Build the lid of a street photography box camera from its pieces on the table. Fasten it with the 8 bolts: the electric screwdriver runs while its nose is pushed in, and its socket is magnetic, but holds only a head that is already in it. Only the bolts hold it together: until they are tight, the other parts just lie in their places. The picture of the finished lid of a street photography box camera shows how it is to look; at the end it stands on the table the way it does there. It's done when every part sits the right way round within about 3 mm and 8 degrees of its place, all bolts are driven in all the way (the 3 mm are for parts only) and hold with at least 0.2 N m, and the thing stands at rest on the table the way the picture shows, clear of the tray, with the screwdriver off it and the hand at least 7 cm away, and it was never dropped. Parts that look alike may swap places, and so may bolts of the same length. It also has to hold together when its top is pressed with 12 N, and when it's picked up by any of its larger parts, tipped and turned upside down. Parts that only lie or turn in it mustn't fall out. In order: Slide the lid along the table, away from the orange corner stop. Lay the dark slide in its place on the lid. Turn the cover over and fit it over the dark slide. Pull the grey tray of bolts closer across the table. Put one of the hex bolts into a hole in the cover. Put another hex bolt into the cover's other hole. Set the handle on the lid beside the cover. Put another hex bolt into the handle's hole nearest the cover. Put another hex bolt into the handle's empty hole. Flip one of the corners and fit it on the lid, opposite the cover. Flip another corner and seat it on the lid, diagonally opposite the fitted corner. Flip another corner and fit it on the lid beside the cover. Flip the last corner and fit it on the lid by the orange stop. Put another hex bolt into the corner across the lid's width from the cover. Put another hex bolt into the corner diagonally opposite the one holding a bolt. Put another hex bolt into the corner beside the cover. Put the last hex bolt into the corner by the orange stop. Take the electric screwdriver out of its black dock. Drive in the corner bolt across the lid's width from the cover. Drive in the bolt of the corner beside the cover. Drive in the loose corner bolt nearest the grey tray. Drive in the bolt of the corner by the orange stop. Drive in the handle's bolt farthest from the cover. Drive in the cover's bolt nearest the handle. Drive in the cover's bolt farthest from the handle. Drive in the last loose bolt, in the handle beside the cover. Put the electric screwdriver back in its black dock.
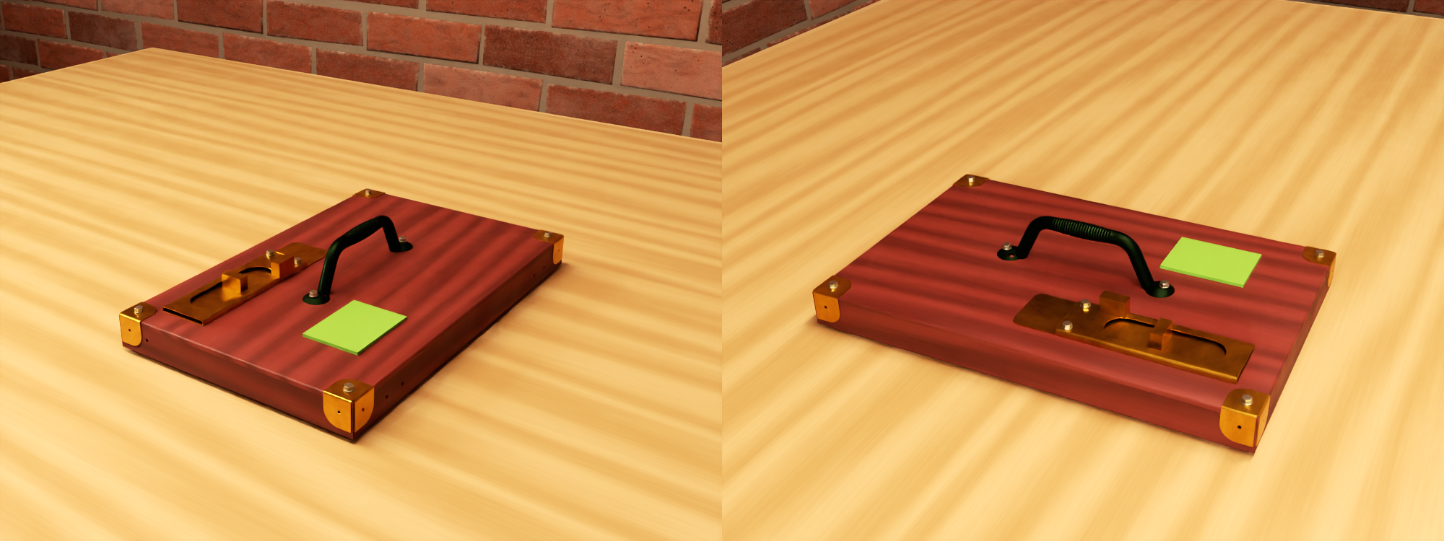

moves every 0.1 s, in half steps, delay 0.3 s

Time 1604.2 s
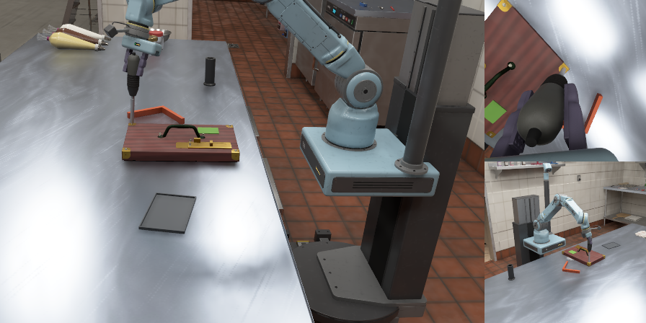C525 R428597593480594473409493541033e517530596

R497512503498500496500
hold
hold
R500512500
hold
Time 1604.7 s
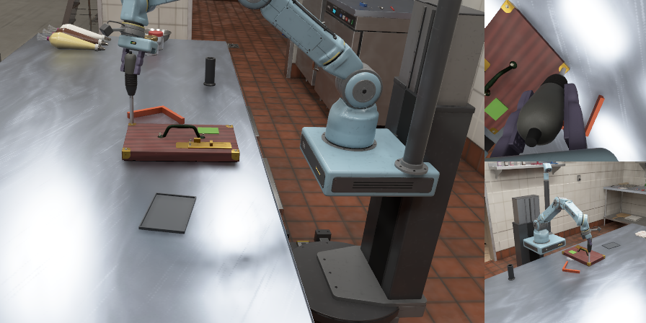C525 R426597595485594468409499541033e513535600

R501512498
R501512498
hold
R500512500
hold
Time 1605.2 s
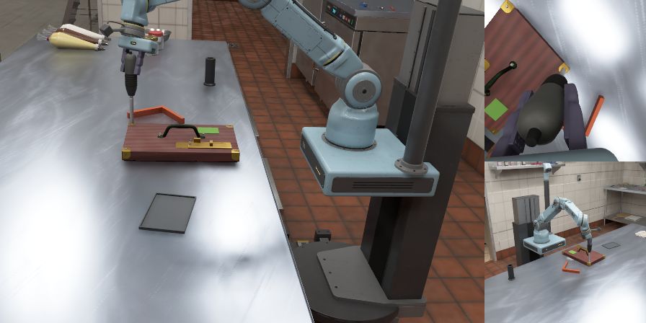C525 R426597595485594468409499541033e513535600

R500514500
hold
hold
R501512498
hold
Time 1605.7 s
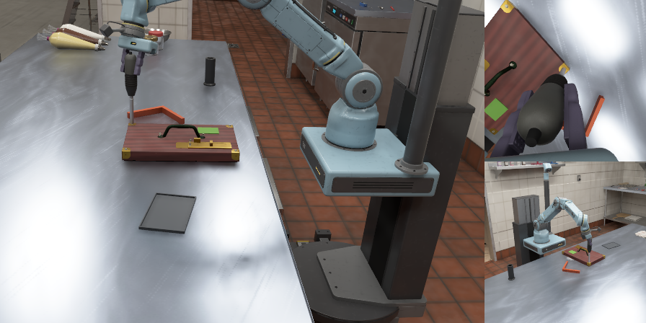C525 R426598595485594468409499541033e513535600

hold
R500512500
hold
hold
R501512498
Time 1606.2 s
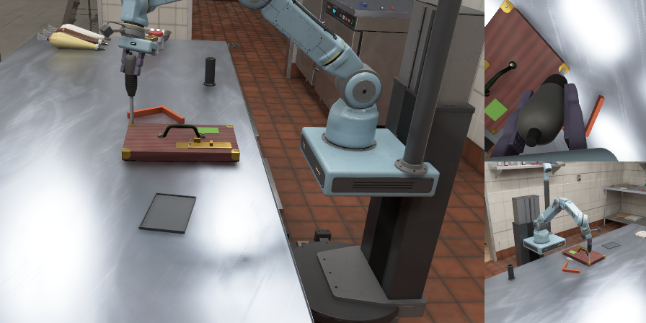C525 R426598595485594468409499541033e513535600

hold
R500514500
R500512500
hold
hold
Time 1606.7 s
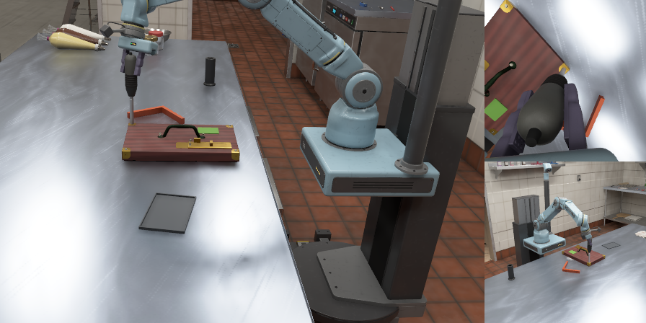C525 R426598595485594468409499541033e513535600

R501512498
hold
R500514500
hold
hold
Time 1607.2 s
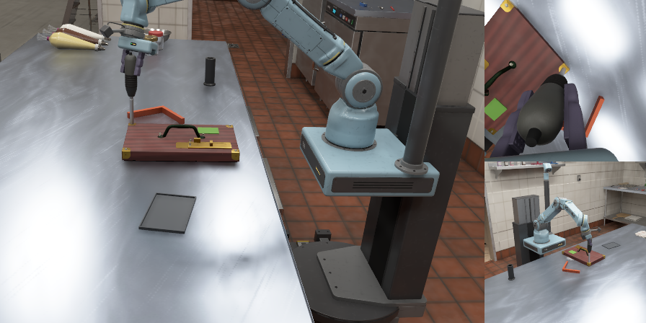C525 R426598595485594468408499540033e513535600

R501512498
hold
hold
hold
hold
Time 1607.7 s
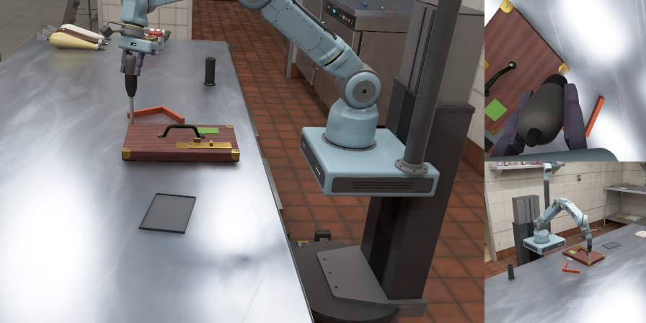C525 R426598595485594468409499541033e513535600

R500514500
hold
hold
hold
hold
hold
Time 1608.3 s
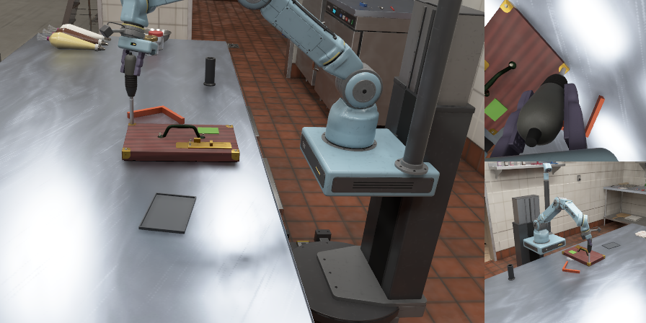C525 R426598595485594468409499541033e513535600

hold
Re496506486
hold
hold
hold
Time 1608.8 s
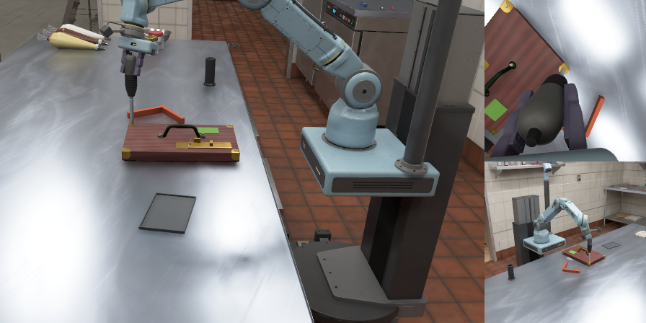C525 R426598595485593468409499541033e513535600

hold
hold
hold
hold
hold
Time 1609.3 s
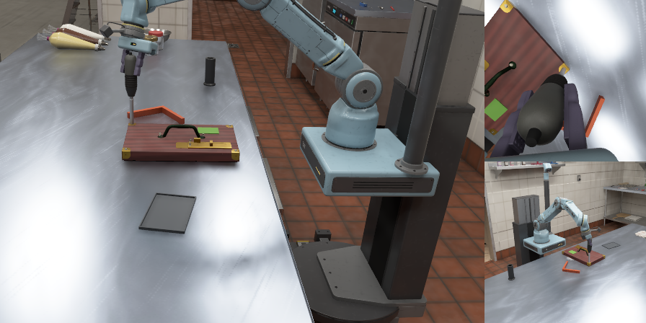C525 R426598595485594468409499541033e513535598

hold
hold
hold
hold
hold
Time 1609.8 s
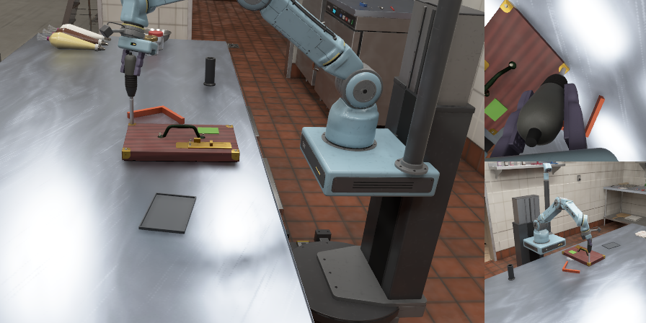C525 R426598595485594468409499541033e513535598

hold
hold
hold
hold
hold
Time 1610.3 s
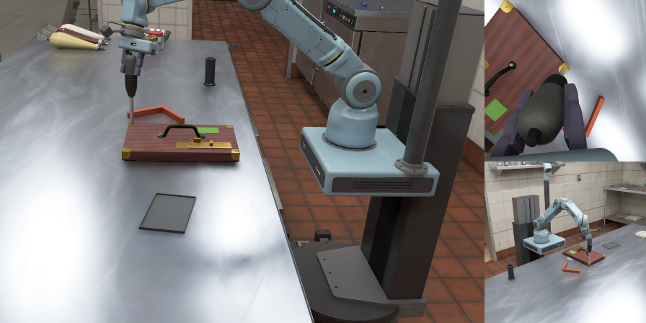C525 R426598595485594468409499541033e513535598

hold
hold
hold
hold
hold
hold
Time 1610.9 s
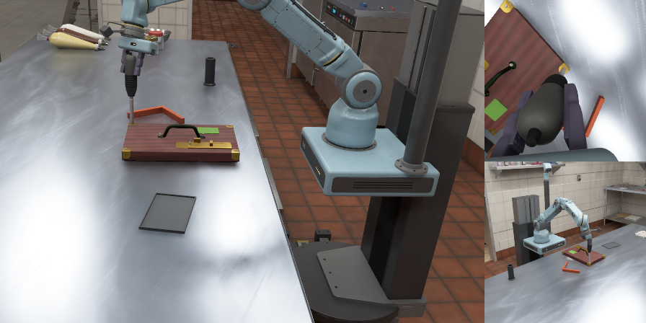C525 R426598595485594468409499541033e513535598

hold
hold
hold
hold
hold
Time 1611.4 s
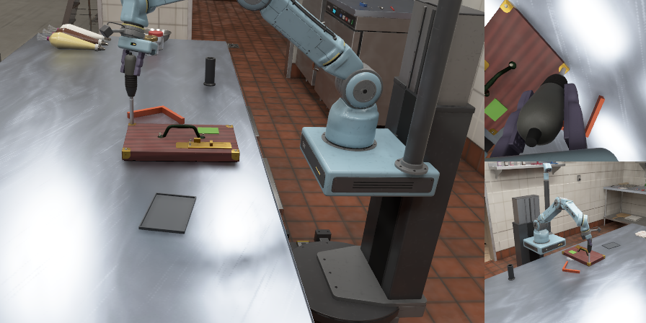C525 R426598595485594468409499541033e513535598

hold
hold
hold
hold
hold
hold
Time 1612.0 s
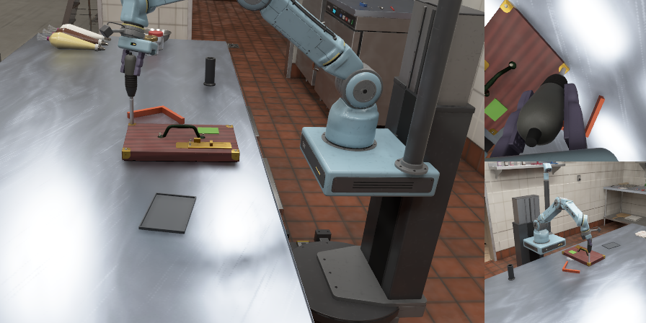C525 R426598595485594468409499541033e513535598

hold
hold
hold
hold
hold
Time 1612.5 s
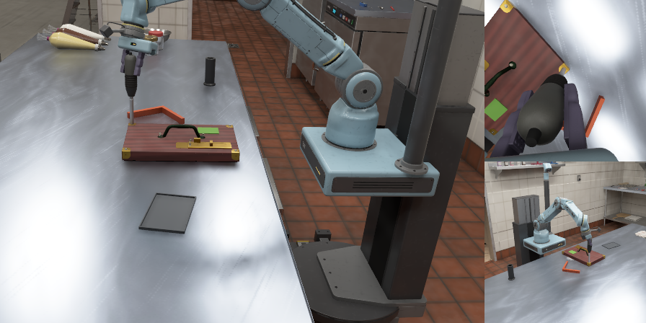C525 R426598595485594468409499541033e513535598

hold
hold
hold
hold
hold
hold
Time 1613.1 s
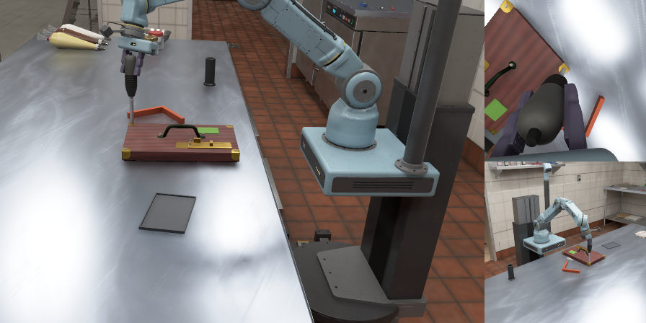C525 R426598595485594468409499541033e513535598

hold
hold
hold
hold
hold
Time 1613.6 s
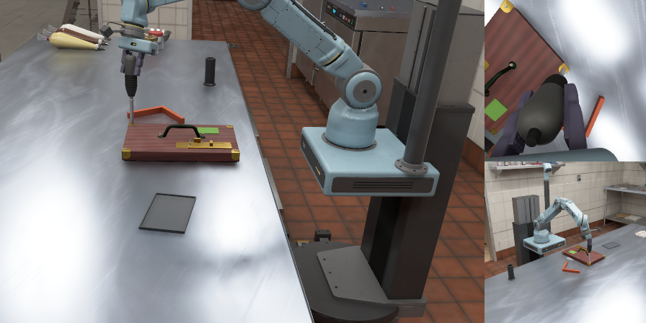C525 R426598595485594468409499541033e513535598

hold
hold
hold
hold
hold
hold
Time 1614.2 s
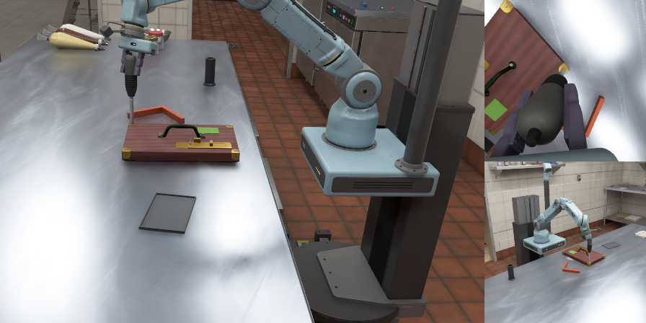C525 R426598595485594468409499541033e513535598

hold
hold
R501510498
R503506497
R509502492504500501500
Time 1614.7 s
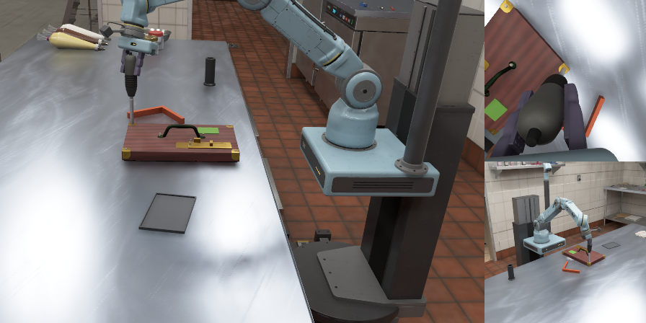C525 R426598595485594468409499541033e513535598

R518502484509500508500
R523504478511500512500
R525504476511500512500
R525508476511500512500
R527508476511500512500
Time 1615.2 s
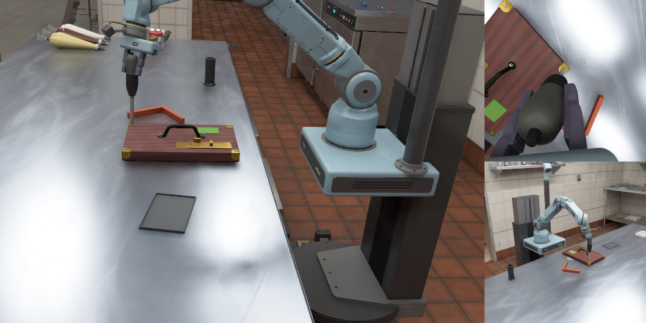C525 R428597594481594472409494541033e516532596

R526510477511500512500
R523512478510500510500
R522512479510500510500
R521512481510500510500
R518510484508500509500
